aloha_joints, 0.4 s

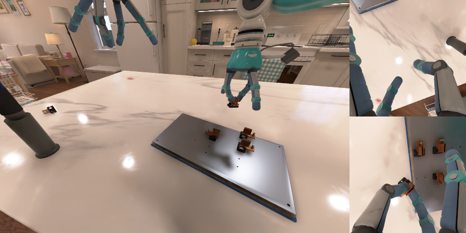R joints 83 38 -79 78 96 -88 -45, 497 -148 107, -15 -3 -99, -19 98 0, 2, tips 0 -6 124, 79 0 120, 0 9 123, -79 0 120. L joints 93 48 -71 93 -86 100 -115, 489 180 249, 3 13 -99, -100 -2 -4, 32, tips 0 22 124, 96 0 108, 0 -23 123, -96 0 109. Torso joints 404. Base. Camera 166 7 254, 83 7 -56, 8 -100 0
[1.628, 0.838, -1.234, 1.622, -1.493, 1.754, -1.999, 0.25, 0.000, 0.022, 0.124, 0.096, 0.000, 0.108, 0.000, -0.023, 0.123, -0.096, 0.000, 0.109, 1.452, 0.656, -1.374, 1.368, 1.672, -1.536, -0.780, 0.02, 0.000, -0.006, 0.124, 0.079, 0.000, 0.120, 0.000, 0.009, 0.123, -0.079, 0.000, 0.120, 0.404, 0.000, 0.000, 0.000]

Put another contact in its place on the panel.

[1.562, 0.878, -1.270, 1.442, -1.576, 1.684, -1.791, 0.25, 0.000, 0.023, 0.124, 0.096, 0.000, 0.108, 0.000, -0.023, 0.123, -0.096, 0.000, 0.109, 1.482, 0.584, -1.421, 1.647, 1.598, -1.530, -0.976, 0.00, 0.000, 0.000, 0.121, 0.079, 0.000, 0.120, 0.000, 0.000, 0.118, -0.079, 0.000, 0.120, 0.402, 0.000, 0.000, 0.000]
